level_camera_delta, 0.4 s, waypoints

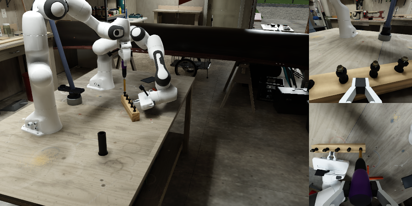R -192 462 1691, 0 100 -1, -32 1 95, 34. L -118 682 1543, -97 19 -15, -15 0 99, 0. Camera 1511, 1 40 92, 100 -2 0

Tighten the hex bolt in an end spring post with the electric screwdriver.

R500501501499500500490 L500501501500500500500
